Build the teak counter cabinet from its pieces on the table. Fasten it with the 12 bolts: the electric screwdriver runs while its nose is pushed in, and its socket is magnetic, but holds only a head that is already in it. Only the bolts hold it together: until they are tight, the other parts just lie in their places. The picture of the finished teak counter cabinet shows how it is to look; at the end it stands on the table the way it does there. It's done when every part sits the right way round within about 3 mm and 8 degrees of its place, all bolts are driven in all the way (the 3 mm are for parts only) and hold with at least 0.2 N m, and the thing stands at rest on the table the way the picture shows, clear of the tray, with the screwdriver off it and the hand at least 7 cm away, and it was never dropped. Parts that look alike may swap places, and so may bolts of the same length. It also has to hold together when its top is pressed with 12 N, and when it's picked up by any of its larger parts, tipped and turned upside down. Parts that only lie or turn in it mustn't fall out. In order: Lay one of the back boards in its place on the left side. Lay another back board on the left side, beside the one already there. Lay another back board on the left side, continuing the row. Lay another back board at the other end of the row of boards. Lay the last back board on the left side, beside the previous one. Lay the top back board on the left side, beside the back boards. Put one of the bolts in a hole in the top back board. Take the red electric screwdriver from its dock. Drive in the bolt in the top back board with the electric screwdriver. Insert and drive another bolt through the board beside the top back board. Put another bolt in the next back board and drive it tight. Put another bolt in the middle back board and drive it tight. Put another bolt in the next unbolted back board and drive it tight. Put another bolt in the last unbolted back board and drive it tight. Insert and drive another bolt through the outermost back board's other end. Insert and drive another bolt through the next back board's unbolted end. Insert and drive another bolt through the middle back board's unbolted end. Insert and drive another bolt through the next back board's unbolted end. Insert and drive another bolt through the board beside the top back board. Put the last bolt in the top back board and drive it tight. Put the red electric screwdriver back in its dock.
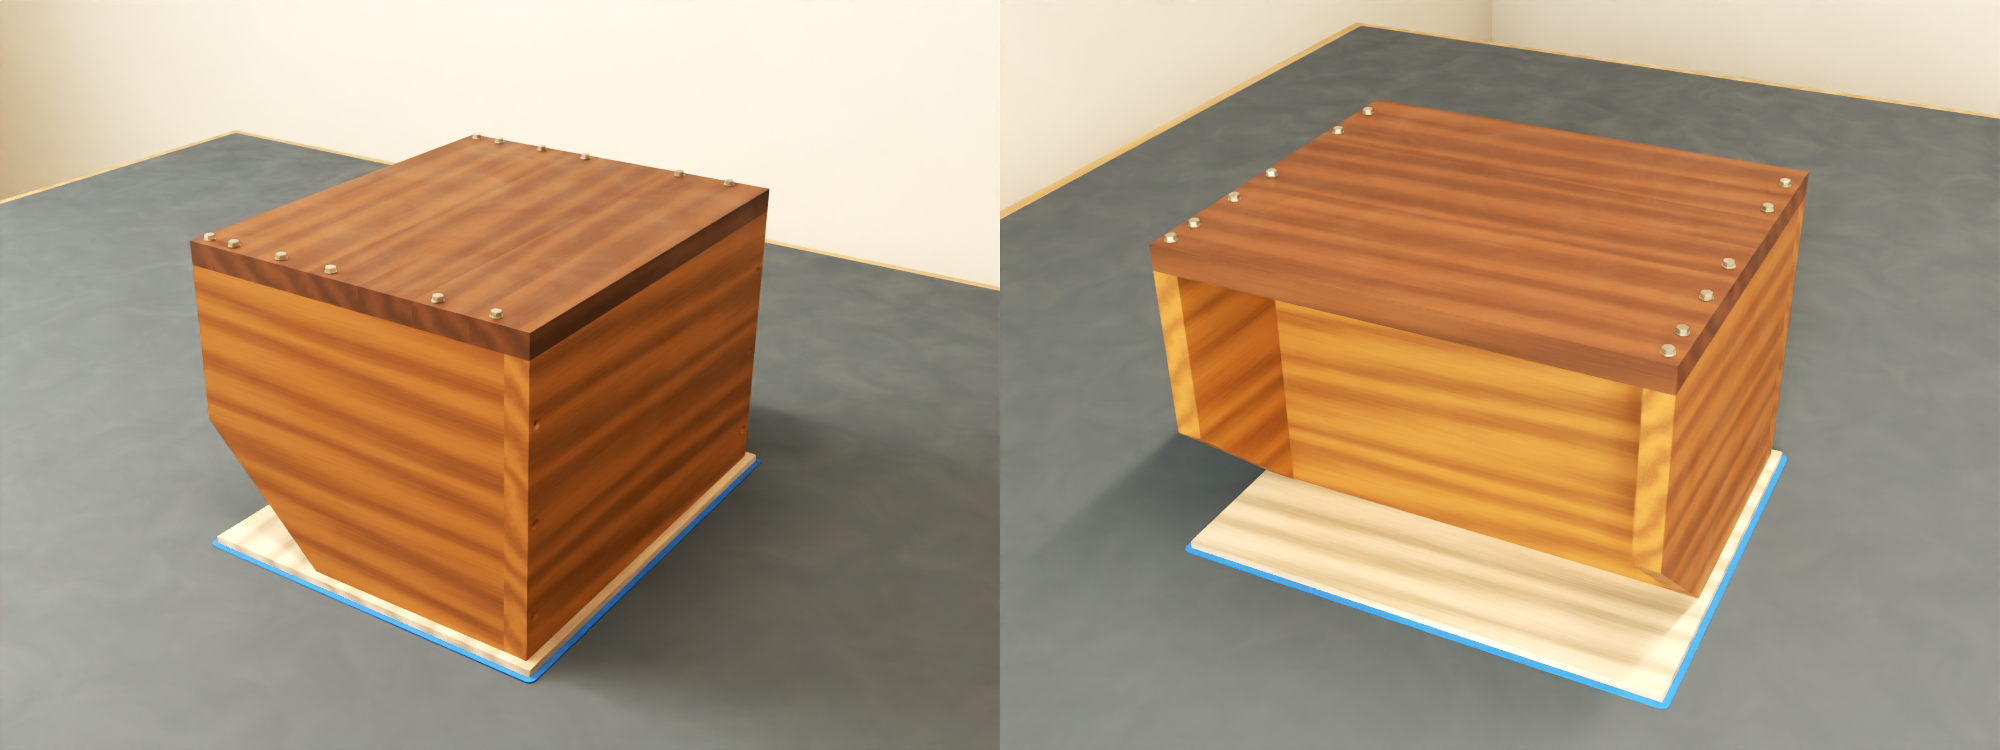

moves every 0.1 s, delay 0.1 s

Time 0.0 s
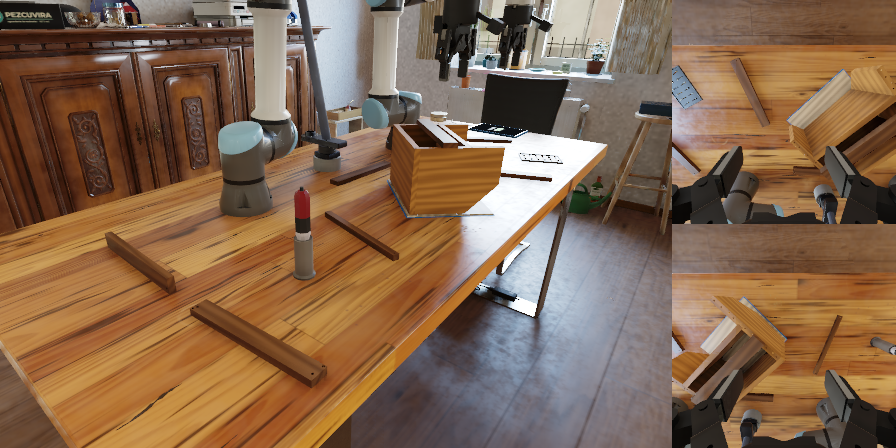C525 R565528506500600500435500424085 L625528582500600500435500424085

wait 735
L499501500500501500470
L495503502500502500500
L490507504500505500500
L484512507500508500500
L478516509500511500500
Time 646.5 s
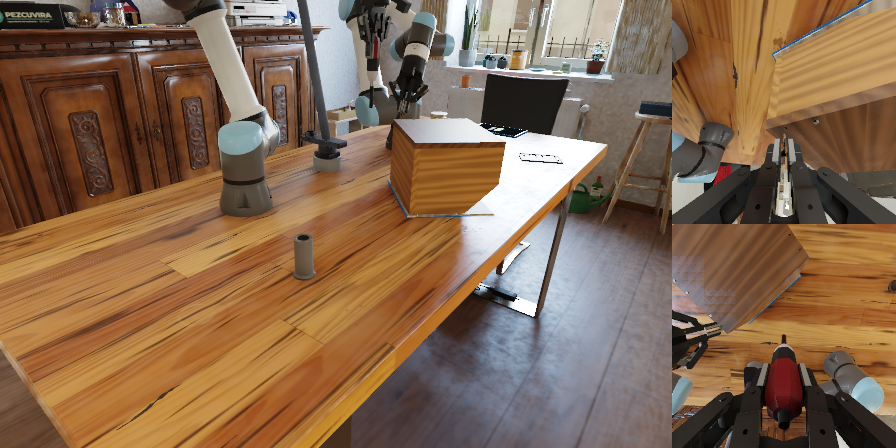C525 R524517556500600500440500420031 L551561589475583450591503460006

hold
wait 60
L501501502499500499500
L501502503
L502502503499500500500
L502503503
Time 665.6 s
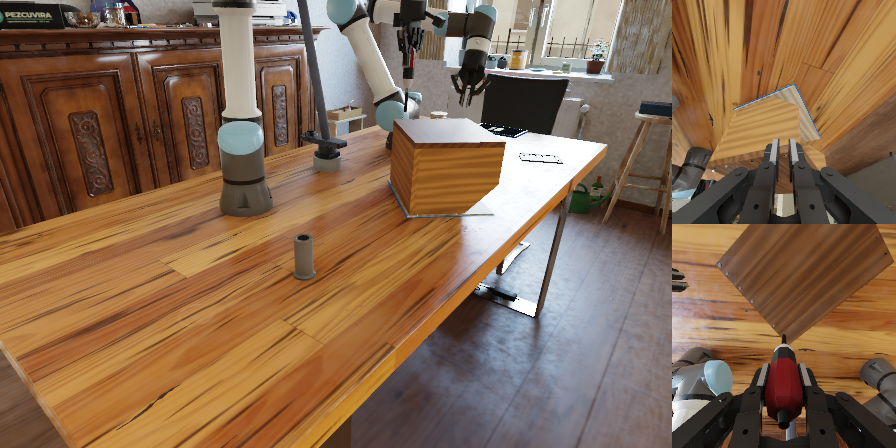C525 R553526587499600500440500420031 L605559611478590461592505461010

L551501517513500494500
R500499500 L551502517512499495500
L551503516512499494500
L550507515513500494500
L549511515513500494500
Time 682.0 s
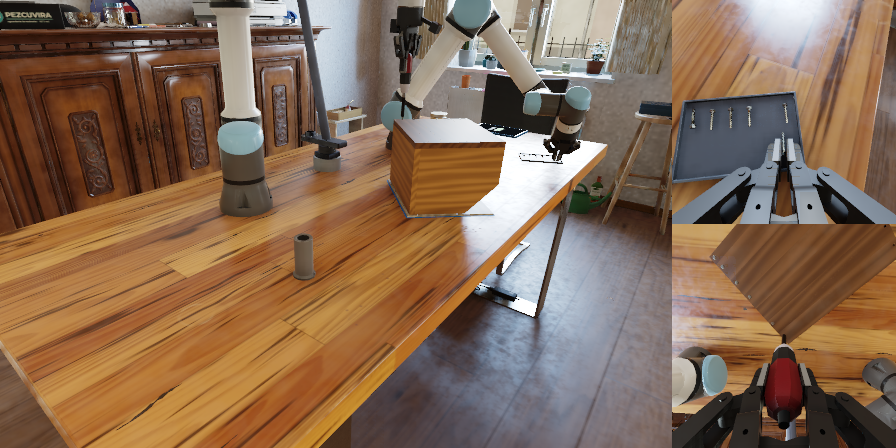C525 R551530589500600500440500420031 L709615645519584551594499466006

R500506500
R500504500
hold
R500503500
hold
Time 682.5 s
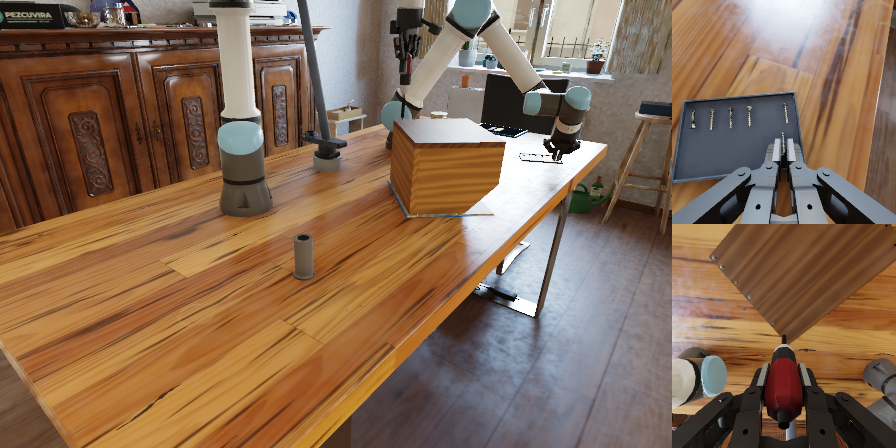C525 R551531589500600500440500420031 L709615645519584551594499466006

R500504500500501500500
hold
hold
hold
R500504500
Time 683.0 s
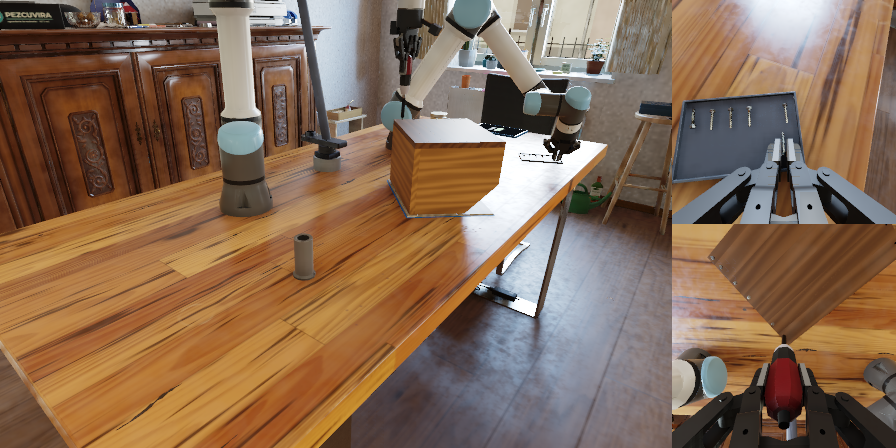C525 R551531589500600500440500420031 L709615645519584551594499466006

hold
R500504500
hold
hold
hold
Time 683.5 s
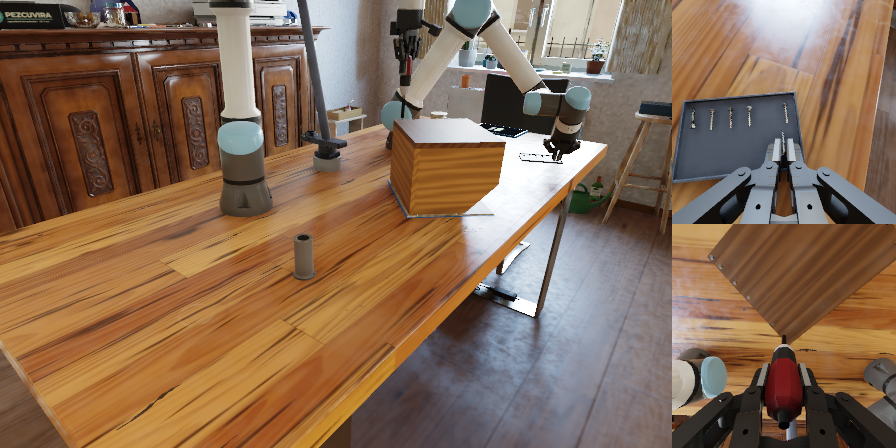C525 R551531589500600500440500420031 L709615645519584551594499466006

R500504500
hold
R500504500
hold
hold
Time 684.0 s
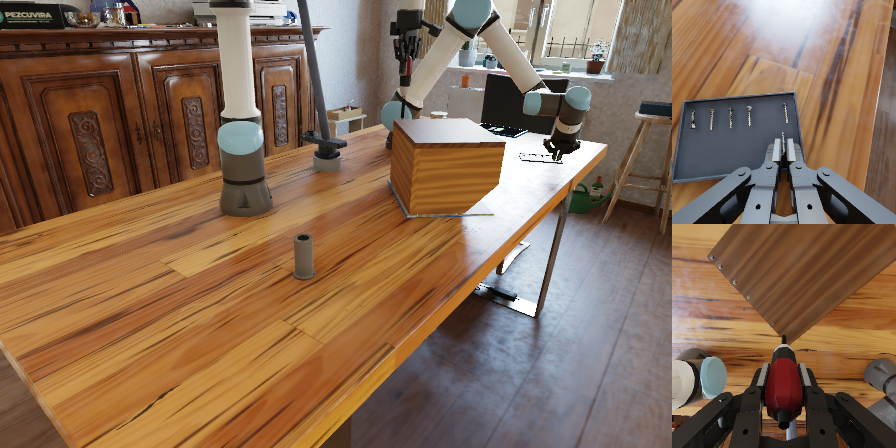C525 R551532589500600500440500420031 L709615645519584551594499466006

R500504500500501500500
hold
hold
hold
R500504500
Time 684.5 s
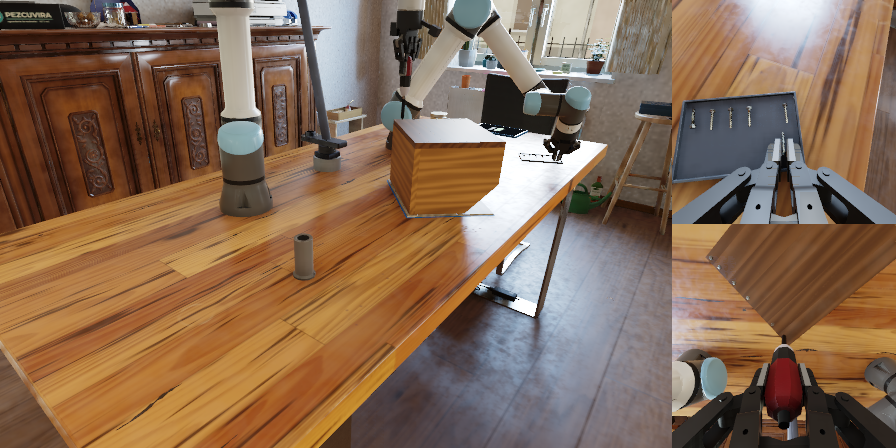C525 R551532589500600500439500421031 L709615645519584551594499466006

hold
hold
hold
R500504500
hold
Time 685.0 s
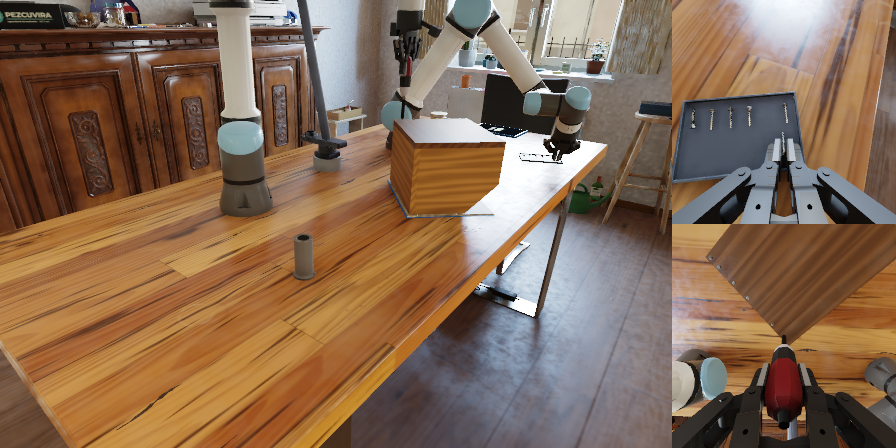C525 R551532589500600500439500421031 L709615645519584551594499466006

hold
hold
R500504500
hold
hold
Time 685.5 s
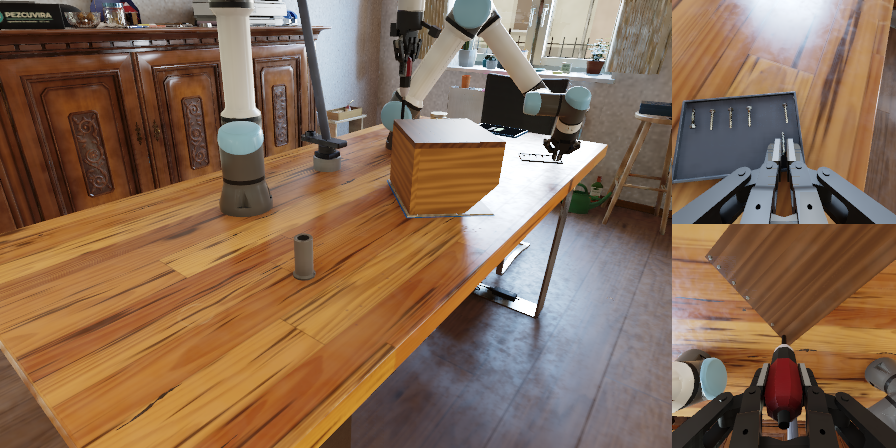C525 R551532589500600500439500421031 L709615645519584551594499466006

hold
R500504500500501500500
hold
hold
R500504500
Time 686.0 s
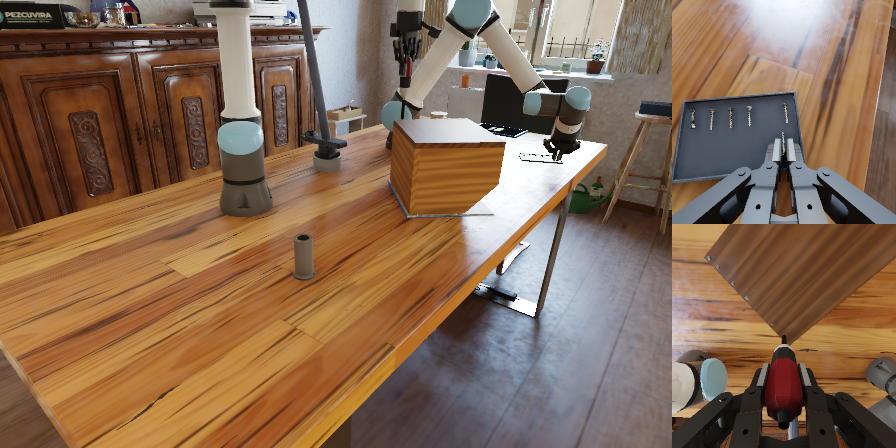C525 R551533589500600500438500421031 L709615645519584551594499466006

hold
hold
hold
R500504500
hold
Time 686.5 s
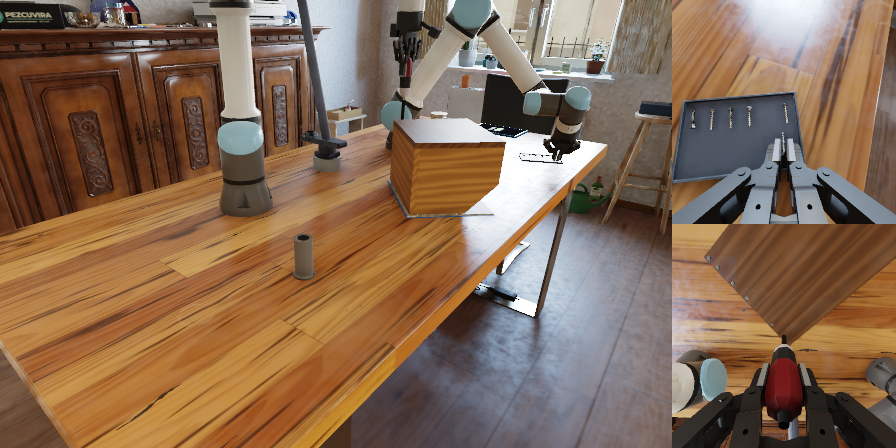C525 R551533589500600500438500421031 L709615645519584551594499466006

R500504500
hold
hold
R500499500
hold
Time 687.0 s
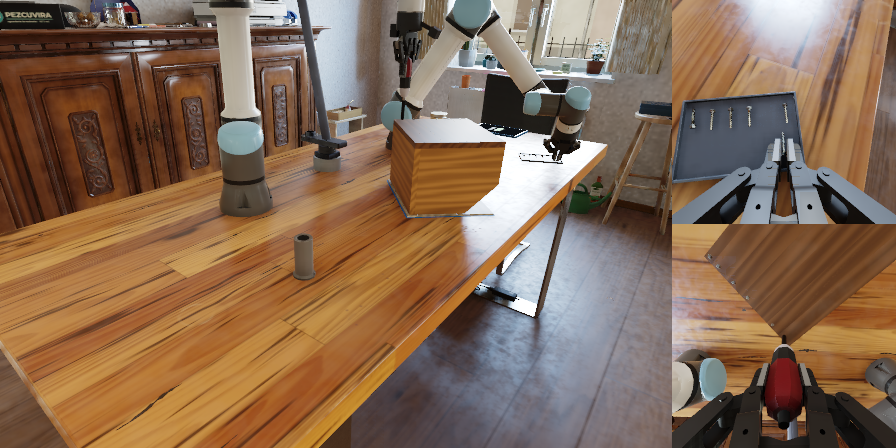C525 R551533589500600500439500421031 L709615645519584551594499466006

hold
hold
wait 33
R500501500500499500500 L500499500
R500499500 L500496500
R500495499500499500500 L498491498
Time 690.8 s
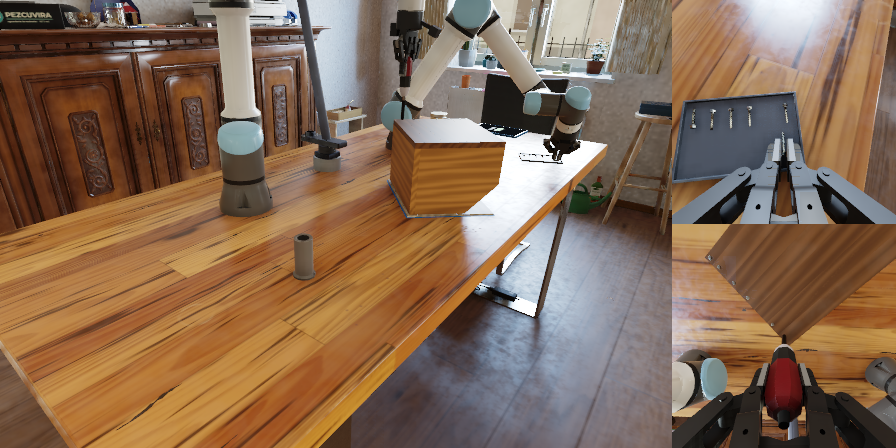C525 R551532589500600500439500421031 L709614645519584551594500466006

R499489498 L494486495499500500500
R498484492 L489480490497500501500
R497483485 L484476486496500501500
R495484476 L478473481495499502500
R493486467 L473473476493499502500
